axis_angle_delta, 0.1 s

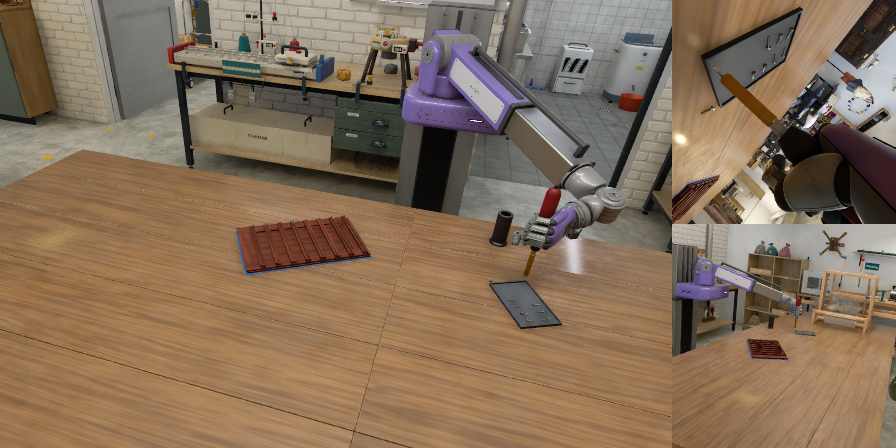R 662 212 136, -6 -99 -9, 98 -4 -19, 0, tips 36 64 103, 19 31 74, 5 29 74, -8 26 68, -20 28 66. Base. Camera 1623 38 663, -83 -20 -52, -27 96 5

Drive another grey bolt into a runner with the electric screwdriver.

position: 0.4 -0.8 1.0; rotation: 0.57 -0.16 -0.80 0.6; thumb: -0.2 0.2 -0.1; index: 0.1 0.0 -0.4; middle: 0.0 0.0 0.0; ring: 0.0 0.0 -0.2; little: 0.2 0.1 -1.4
base: 0.0 0.0 0.0
